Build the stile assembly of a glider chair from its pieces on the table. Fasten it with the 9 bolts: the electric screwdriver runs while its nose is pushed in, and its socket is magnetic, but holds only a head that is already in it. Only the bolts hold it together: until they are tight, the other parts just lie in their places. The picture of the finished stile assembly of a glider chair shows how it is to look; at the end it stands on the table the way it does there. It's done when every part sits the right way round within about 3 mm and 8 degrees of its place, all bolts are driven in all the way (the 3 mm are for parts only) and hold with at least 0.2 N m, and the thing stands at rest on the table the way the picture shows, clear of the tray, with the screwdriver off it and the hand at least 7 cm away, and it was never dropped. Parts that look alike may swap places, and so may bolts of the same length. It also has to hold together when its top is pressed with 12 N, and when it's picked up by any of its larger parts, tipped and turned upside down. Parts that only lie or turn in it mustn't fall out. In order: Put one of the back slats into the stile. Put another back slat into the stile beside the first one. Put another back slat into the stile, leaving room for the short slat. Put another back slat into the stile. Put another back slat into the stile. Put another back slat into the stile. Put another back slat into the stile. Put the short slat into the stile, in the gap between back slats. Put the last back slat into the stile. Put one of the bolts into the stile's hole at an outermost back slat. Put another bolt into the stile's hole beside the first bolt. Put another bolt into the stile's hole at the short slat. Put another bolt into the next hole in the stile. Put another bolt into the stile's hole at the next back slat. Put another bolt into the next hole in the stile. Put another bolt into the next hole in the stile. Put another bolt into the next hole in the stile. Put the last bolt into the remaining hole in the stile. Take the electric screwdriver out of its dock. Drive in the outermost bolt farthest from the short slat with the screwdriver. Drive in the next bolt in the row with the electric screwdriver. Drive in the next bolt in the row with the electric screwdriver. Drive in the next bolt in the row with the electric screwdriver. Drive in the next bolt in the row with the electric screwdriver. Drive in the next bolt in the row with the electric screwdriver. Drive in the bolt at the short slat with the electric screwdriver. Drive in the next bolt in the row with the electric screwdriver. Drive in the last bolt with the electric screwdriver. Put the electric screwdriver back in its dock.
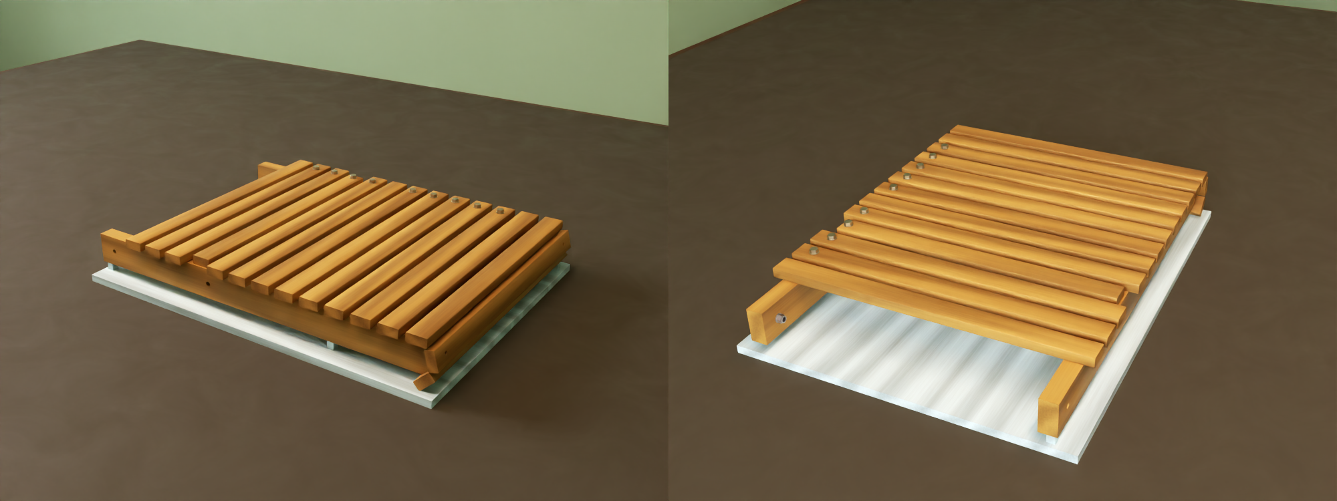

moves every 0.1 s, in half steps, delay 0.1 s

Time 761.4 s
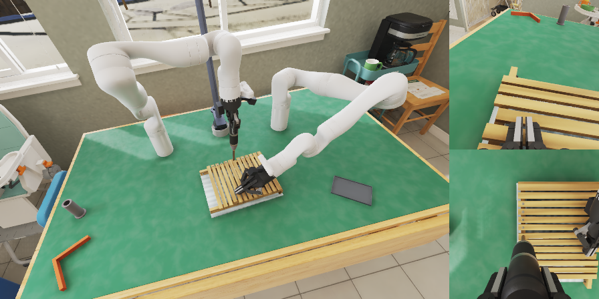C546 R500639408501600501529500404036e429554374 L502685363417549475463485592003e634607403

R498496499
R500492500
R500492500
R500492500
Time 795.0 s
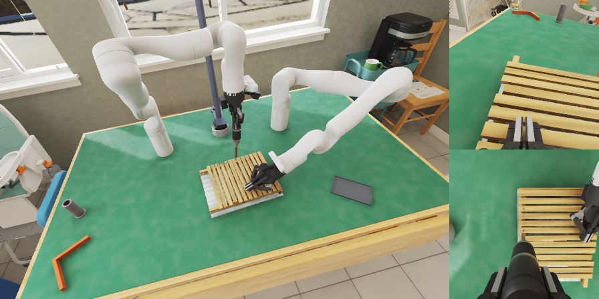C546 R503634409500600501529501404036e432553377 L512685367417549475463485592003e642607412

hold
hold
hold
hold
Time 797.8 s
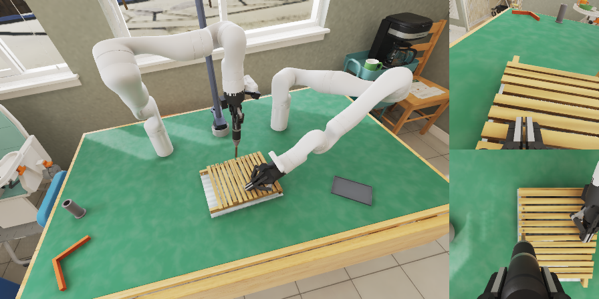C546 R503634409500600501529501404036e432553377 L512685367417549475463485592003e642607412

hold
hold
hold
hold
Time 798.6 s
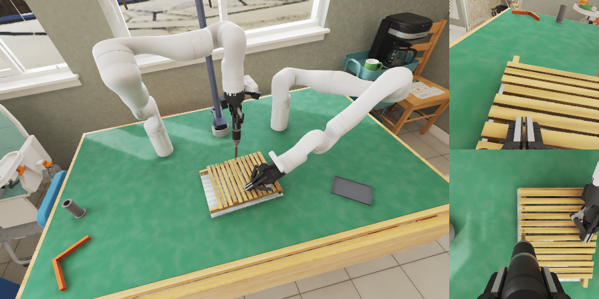C546 R503634409500600501529501404036e432553377 L512685367417549475463485592003e642607412

hold
hold
hold
hold
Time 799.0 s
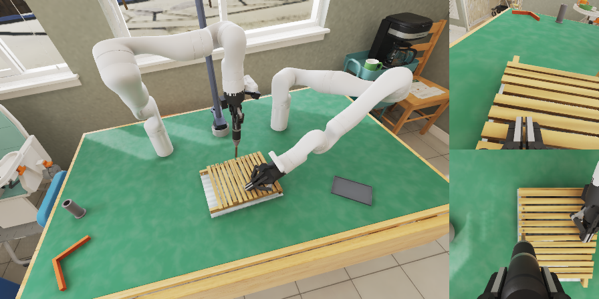C546 R503634409500600501529501404036e432553377 L512685367417549475463485592003e642607412

hold
hold
hold
hold
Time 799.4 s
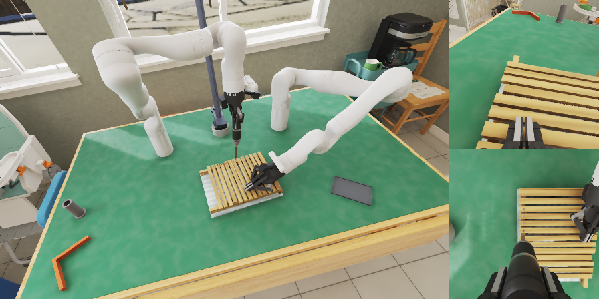C546 R503634409500600501529501404036e432553377 L512685367417549475463485592003e642607412

hold
hold
hold
hold
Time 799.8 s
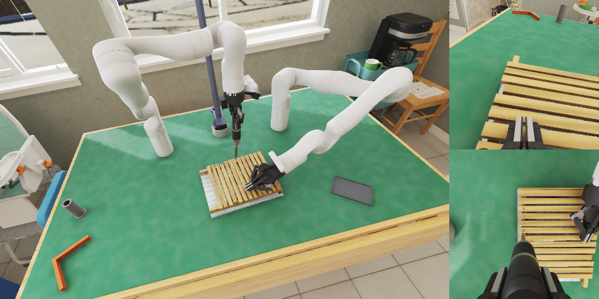C546 R503634409500600501529501404036e432553377 L512685367417549475463485592003e642607412

hold
hold
hold
hold
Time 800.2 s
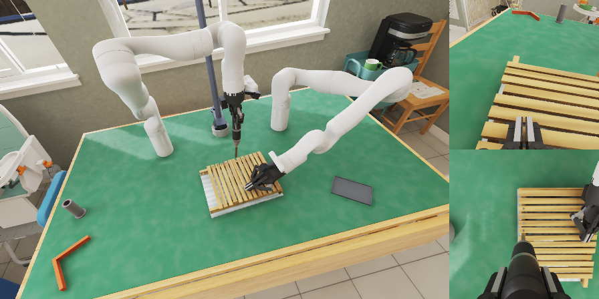C546 R503634409500600501529501404036e432553377 L512685367417549475463485592003e642607412

hold
hold
hold
hold
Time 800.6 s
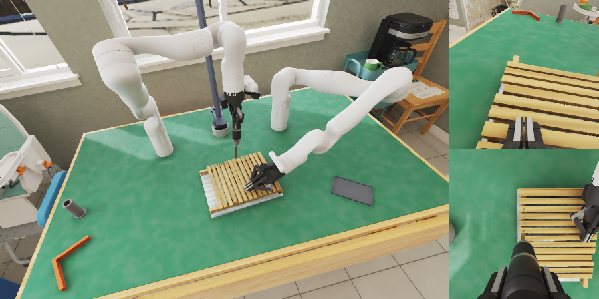C546 R503634409500600501529501404036e432553377 L512685367417549475463485592003e642607412

hold
hold
hold
hold
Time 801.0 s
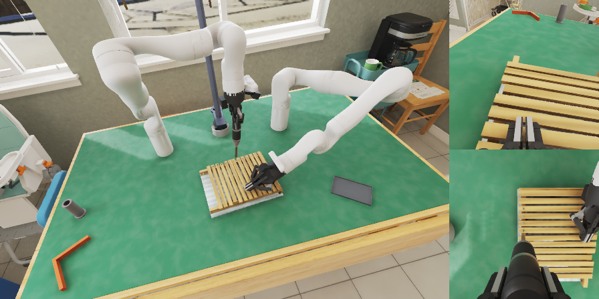C546 R503634409500600501529501404036e432553377 L512685367417549475463485592003e642607412

hold
hold
hold
hold
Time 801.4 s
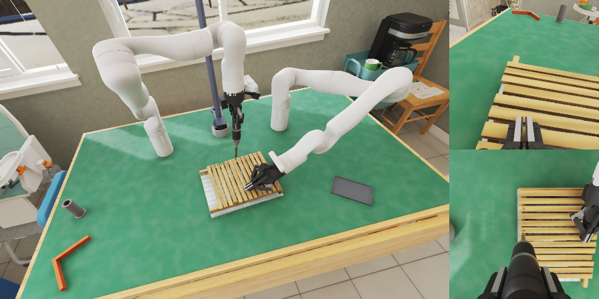C546 R503634409500600501529501404036e432553377 L512685367417549475463485592003e642607412

hold
hold
hold
hold
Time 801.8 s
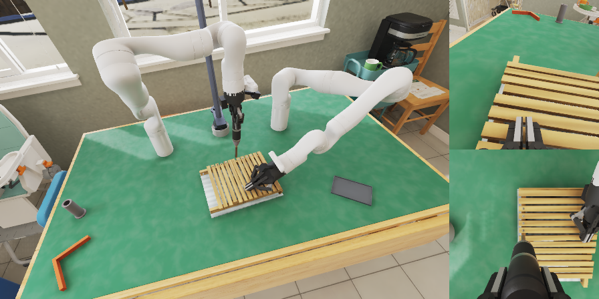C546 R503634409500600501529501404036e432553377 L512685367417549475463485592003e642607412

hold
hold
hold
hold
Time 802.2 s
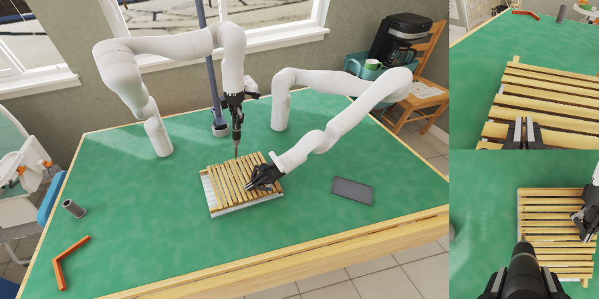C546 R503634409500600501529501404036e432553377 L512685367417549475463485592003e642607412

hold
hold
hold
hold
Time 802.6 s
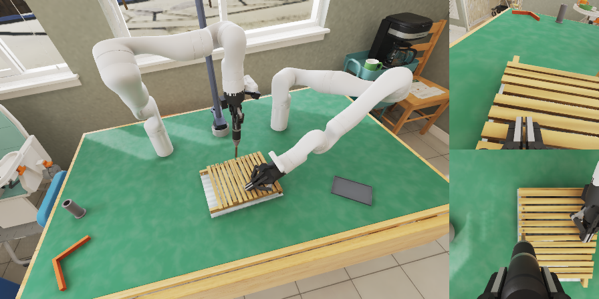C546 R503634409500600501529501404036e432553377 L512685367417549475463485592003e642607412

hold
hold
hold
hold
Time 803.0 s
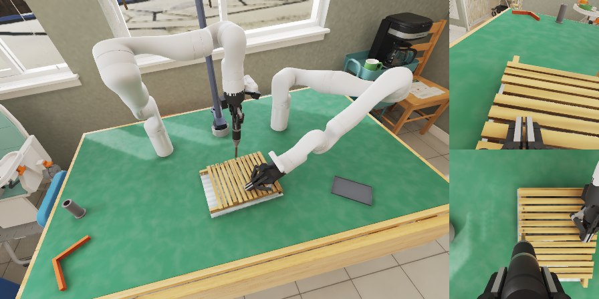C546 R503634409500600501529501404036e432553377 L512685367417549475463485592003e642607412

hold
hold
hold
hold
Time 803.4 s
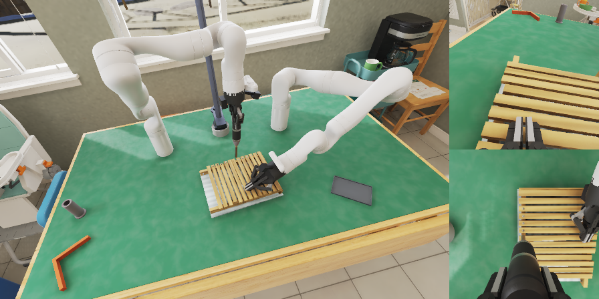C546 R503634409500600501529501404036e432553377 L512685367417549475463485592003e642607412

hold
hold
hold
hold
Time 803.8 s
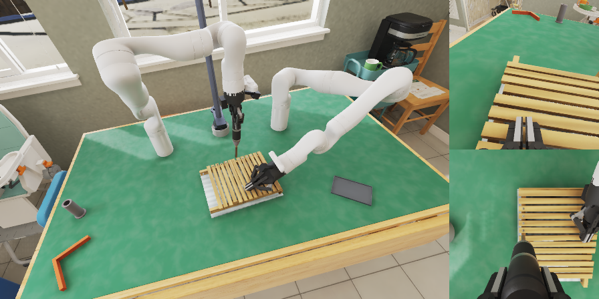C546 R503634409500600501529501404036e432553377 L512685367417549475463485592003e642607412

hold
hold
hold
hold
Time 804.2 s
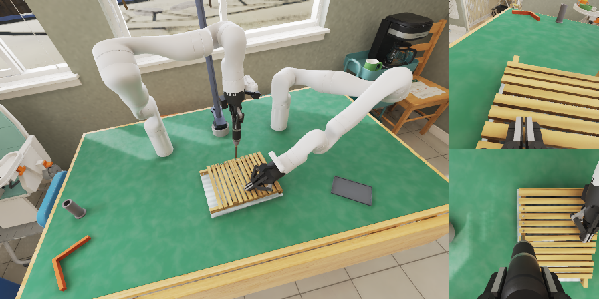C546 R503634409500600501529501404036e432553377 L512685367417549475463485592003e642607412

hold
hold
hold
hold
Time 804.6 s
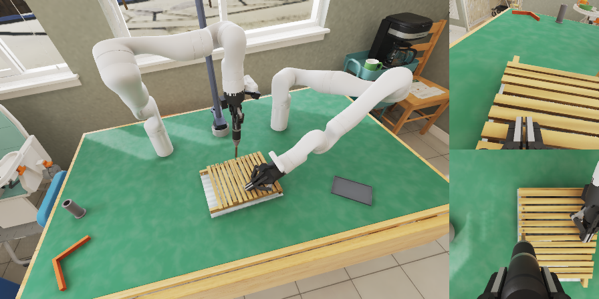C546 R503634409500600501529501404036e432553377 L512685367417549475463485592003e642607412

hold
hold
hold
hold
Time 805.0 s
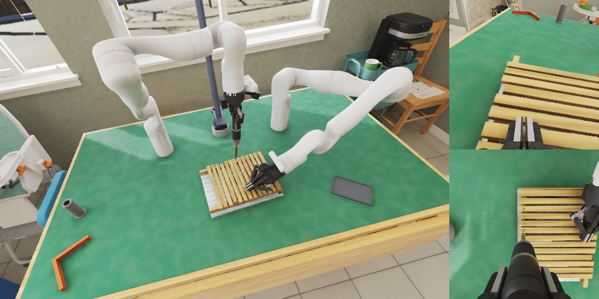C546 R503634409500600501529501404036e432553377 L512685367417549475463485592003e642607412

hold
hold
hold
hold
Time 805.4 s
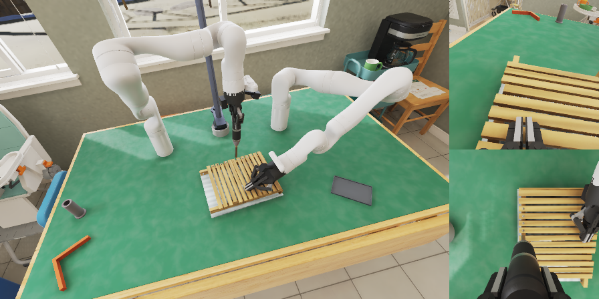C546 R503634409500600501529501404036e432553377 L512685367417549475463485592003e642607412

hold
hold
hold
hold
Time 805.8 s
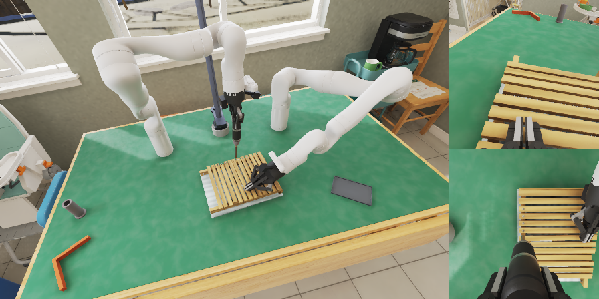C546 R503634409500600501529501404036e432553377 L512685367417549475463485592003e642607412

hold
hold
hold
hold
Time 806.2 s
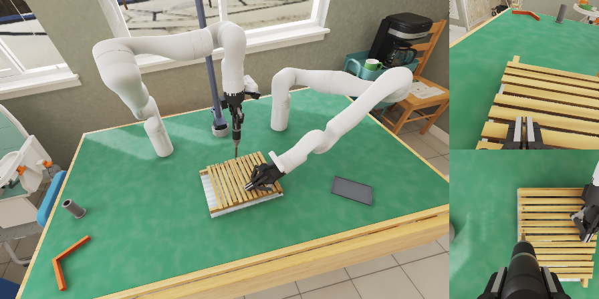C546 R503634409500600501529501404036e432553377 L512685367417549475463485592003e642607412

hold
hold
hold
hold
